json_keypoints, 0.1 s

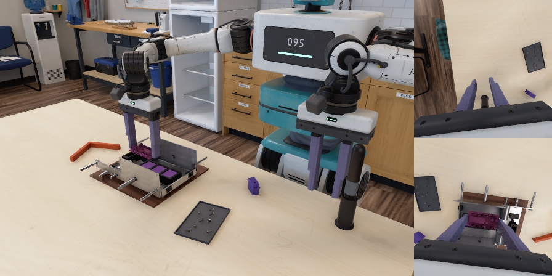R 451 -304 129, -1 -1 -100, 8 -100 1, 89. L 415 234 207, 0 0 -100, 10 -100 0, 37. Base. Camera 990 442 577, -67 -61 -42, -67 74 -1
{"right": {"points": [451.7, -303.0, 249.0, 446.6, -250.0, 128.6, 455.2, -358.3, 129.5]}, "left": {"points": [415.0, 233.5, 326.5, 417.9, 205.5, 206.5, 412.4, 261.8, 206.5]}, "base": [0.0, 0.0, 0.000]}

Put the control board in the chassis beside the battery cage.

{"right": {"points": [455.4, -296.9, 222.0, 450.7, -248.4, 101.9, 460.2, -346.3, 102.2]}, "left": {"points": [414.8, 233.5, 326.2, 417.8, 205.4, 206.2, 412.2, 261.7, 206.3]}, "base": [-0.2, 0.0, 0.000]}
